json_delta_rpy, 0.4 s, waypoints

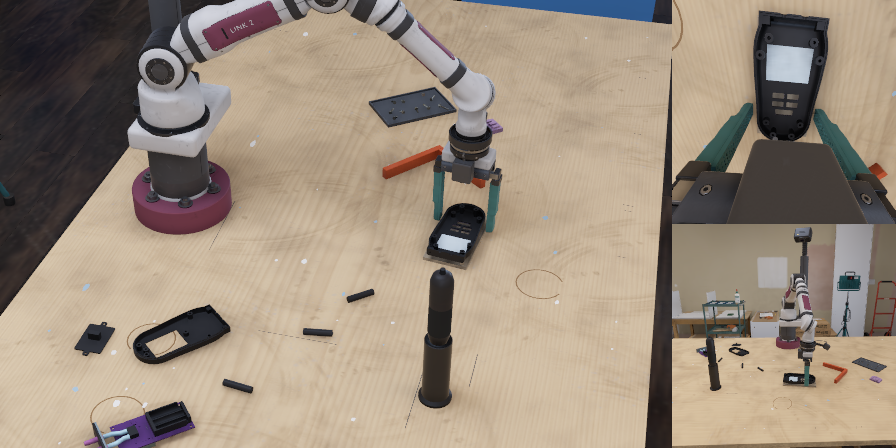R 487 55 24, 0 -1 -100, -99 12 0, 80. Camera 686 -1460 1160, -21 77 -60, 96 26 -1

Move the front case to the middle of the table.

{"arm": {"position": {"x": -0.1, "y": 0.0, "z": 0.1}, "grip": 0.73}}
